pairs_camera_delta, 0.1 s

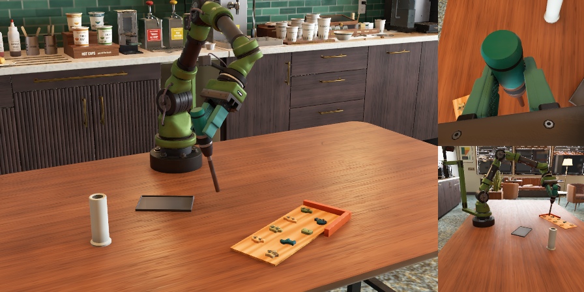R -36 -37 1285, -48 84 -23, -66 -17 73, 32. Camera 605, 0 -95 -30

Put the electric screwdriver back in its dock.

position x=-50 y=-8 z=-15 rotation rx=-1.3 ry=+4.0 rz=+4.1 grip=-32
